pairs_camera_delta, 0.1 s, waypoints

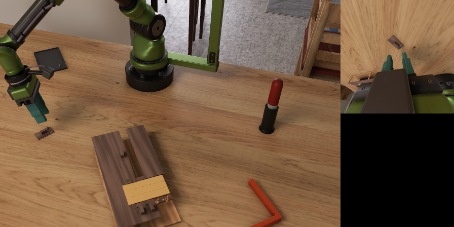R -376 3 1149, 26 76 60, -9 -60 79, 28. Camera 856, 1 -74 -68

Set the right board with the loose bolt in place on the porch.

position x=-3 y=+6 z=+1 rotation rx=-0.5 ry=-14.6 rz=-4.7
